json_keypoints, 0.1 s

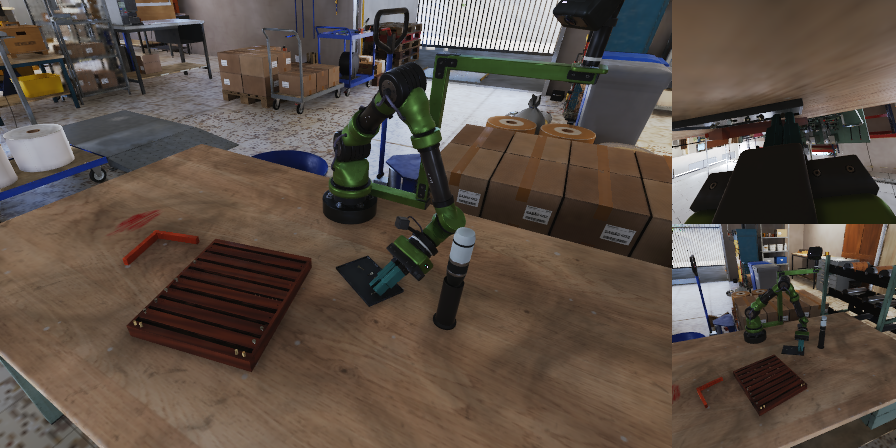R 295 235 21, 69 -44 -57, 53 85 0, 6. Camera 871 459 586, -72 -42 -54, -51 86 1
{"arm": {"points": [211.4, 287.3, 90.0, 287.8, 223.9, 21.3, 301.7, 246.0, 21.3]}}

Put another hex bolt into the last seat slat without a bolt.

{"arm": {"points": [211.5, 287.1, 93.3, 289.5, 226.5, 24.4, 300.1, 243.4, 24.4]}}
